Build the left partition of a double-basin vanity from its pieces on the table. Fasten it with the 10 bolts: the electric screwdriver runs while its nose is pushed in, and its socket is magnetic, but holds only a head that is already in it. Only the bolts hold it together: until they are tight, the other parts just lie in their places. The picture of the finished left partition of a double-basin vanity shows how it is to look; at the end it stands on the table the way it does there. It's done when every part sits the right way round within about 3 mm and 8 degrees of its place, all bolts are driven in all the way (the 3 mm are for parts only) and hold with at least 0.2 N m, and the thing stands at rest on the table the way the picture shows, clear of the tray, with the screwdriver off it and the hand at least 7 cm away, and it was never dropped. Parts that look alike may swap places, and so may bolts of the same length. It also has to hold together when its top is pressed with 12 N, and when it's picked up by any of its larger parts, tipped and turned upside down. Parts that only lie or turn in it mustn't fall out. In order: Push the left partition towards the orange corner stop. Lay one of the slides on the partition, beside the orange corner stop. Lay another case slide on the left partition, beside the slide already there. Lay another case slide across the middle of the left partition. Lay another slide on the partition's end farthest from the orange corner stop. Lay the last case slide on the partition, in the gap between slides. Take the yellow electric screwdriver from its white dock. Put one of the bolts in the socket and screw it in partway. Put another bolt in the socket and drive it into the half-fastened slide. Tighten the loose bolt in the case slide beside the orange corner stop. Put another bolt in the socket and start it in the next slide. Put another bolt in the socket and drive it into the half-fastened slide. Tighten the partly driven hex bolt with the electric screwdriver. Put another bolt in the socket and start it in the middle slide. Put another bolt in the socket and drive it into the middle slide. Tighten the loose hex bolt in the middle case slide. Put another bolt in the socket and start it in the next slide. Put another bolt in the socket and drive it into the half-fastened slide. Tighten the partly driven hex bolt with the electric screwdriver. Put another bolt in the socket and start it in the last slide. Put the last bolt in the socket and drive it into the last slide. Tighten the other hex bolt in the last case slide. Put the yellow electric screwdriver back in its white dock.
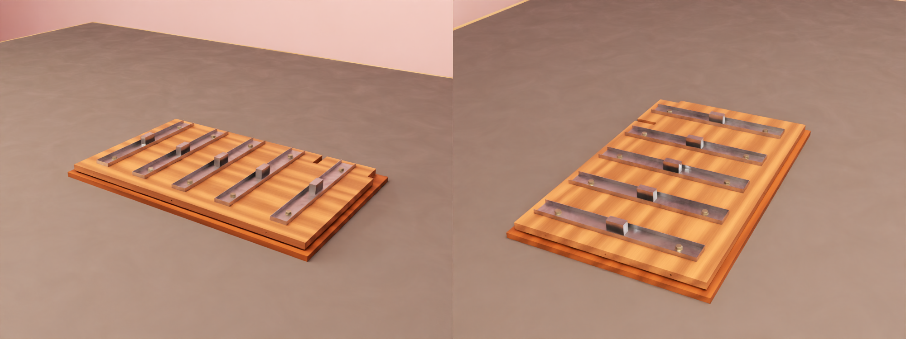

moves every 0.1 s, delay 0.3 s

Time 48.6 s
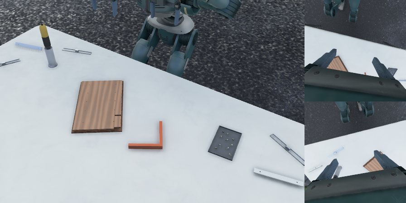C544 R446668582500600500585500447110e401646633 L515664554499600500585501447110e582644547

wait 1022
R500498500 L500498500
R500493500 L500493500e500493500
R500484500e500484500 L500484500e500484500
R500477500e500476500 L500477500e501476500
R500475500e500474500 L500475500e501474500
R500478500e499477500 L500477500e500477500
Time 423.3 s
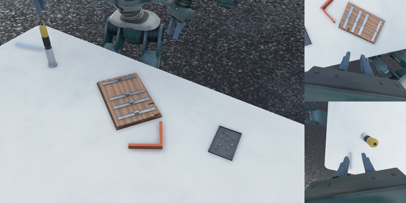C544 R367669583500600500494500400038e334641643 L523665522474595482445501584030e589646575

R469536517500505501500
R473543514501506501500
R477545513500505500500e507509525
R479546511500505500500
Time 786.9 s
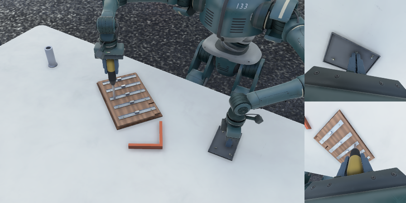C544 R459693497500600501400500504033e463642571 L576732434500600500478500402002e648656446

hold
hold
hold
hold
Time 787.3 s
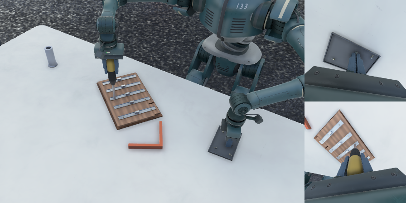C544 R459693497500600501400500504033e463642571 L576732434500600500478500402002e648656446

R500502500
R500500500
R499498500500499500500
R499498500500498499500
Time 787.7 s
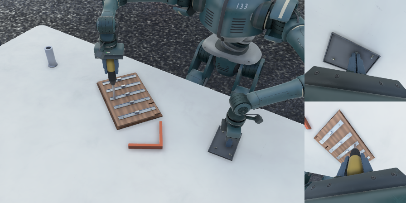C544 R459693497500600501400500504033e463642571 L576732434500600500478500402002e648656446

R499499500500497499500
R500498499500497500500
R501498499
R501497500500498500500
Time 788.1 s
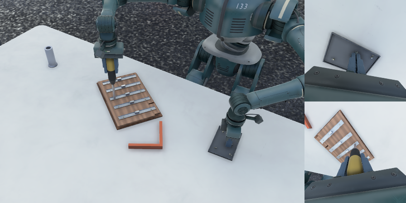C544 R459692497501600501400501502033e463642571 L576732434500600500478500402002e648656446

R501496500499498500500
R500494500
hold
hold
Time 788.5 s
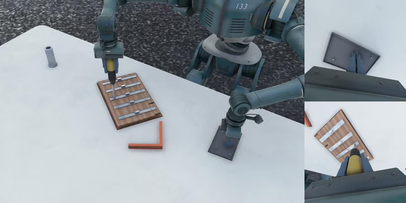C544 R459692497500600501400500499033e463642571 L576732434500600500478500402002e648656446

hold
hold
hold
hold
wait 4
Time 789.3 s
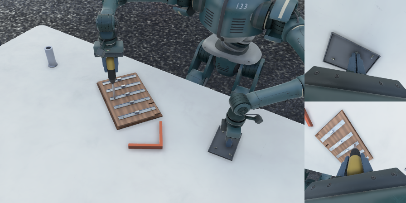C544 R459691497501600501400501499033e463642571 L576732434500600500478500402002e648656446

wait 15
R501498500
R501495500
R503491501
R512490505500501500500
R523492510
R532495513500502500500
R537496514
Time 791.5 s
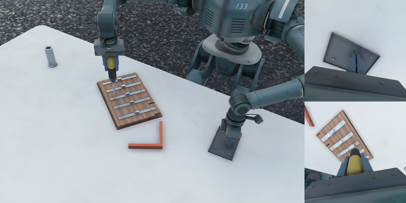C544 R460689497501600501400501499033e463641571 L576732434500600500478500402002e648656446

R541498515501502500500
R542499515501502499500
R536502514500502499500
R528504511500502499500e500498504
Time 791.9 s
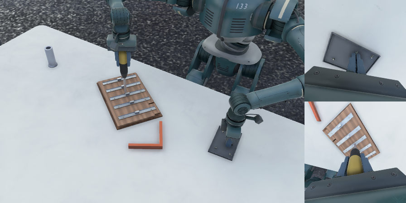C544 R474687502500600500400500501033e462641575 L576732434500600500478500402002e648656446

R517506507
R507507503
R501506501
R500504500
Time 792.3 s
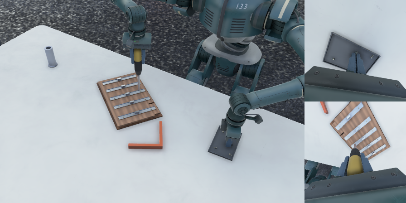C544 R488688508501600501400501504033e462641578 L576732433500600500478500402002e648656446

R500503500
R500502500
R500502500
R500503500
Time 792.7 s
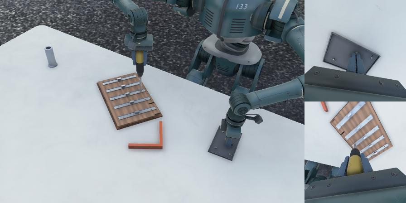C544 R488691508501600501400501504033e462641578 L576732433500600500478500402002e648656446

R500505500
R500506500
R500507500
R501507500
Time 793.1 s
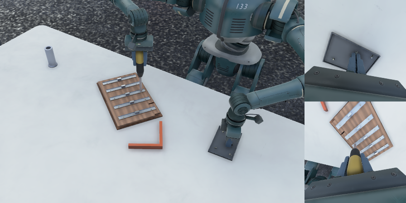C544 R489691508501600501400501504033e462641578 L576732433500600500478500402002e648656446

R501507501
R502507501
hold
hold
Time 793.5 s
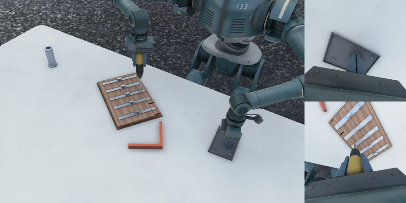C544 R488692508499600501400499504033e462642578 L576732434500600500478500402002e648656446

hold
hold
hold
hold
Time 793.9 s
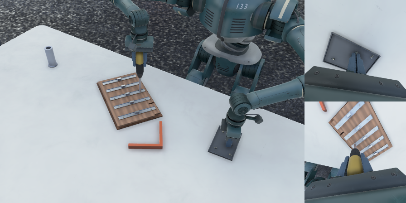C544 R488692508499600501400499504033e462642578 L576732434500600500478500402002e648656446

hold
hold
hold
hold
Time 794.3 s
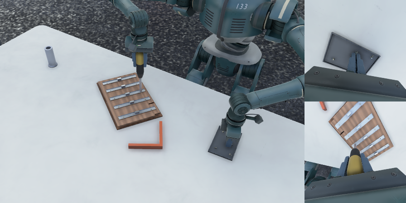C544 R489693509500600502400500504033e462642578 L576732434500600500478500402002e648656446

hold
hold
hold
hold
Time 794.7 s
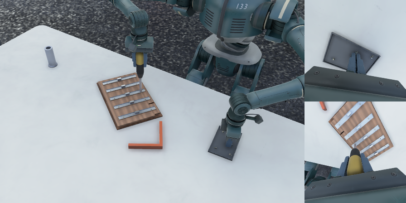C544 R489693509500600502400500504033e462642578 L576732434500600500478500402002e648656446

hold
hold
hold
hold
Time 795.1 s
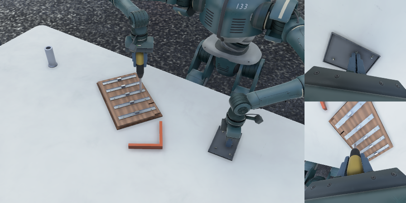C544 R489693509500600501400500503033e462642578 L576732434500600500478500402002e648656446

R501502500
R501499500
R501498499500499499500
R501498499500498499500
R501499499500497499500
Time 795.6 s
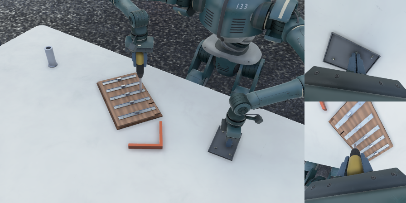C544 R489693509500600501400500504033e462642578 L576732434500600500478500402002e648656446

R501498500499497499500
R500497500499497499500
R500496500
R500495499
